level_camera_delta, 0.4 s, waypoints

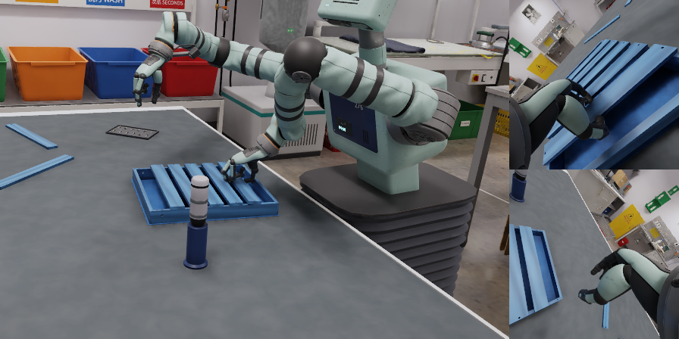R -241 347 1377, -1 100 0, -61 -1 -79, 22, tips 13 15 104, 12 63 106, 5 37 62. L 3 536 1334, -10 99 5, 95 8 32, 16, tips 14 -19 90, 14 -59 91, 5 -38 53. Base. Camera 567, 3 35 94, 100 -9 0

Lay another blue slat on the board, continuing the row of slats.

R500500500500500500499t500500500i500500500m500500500 L500501500500500500503t500503500i500498500m500500501 B500500500
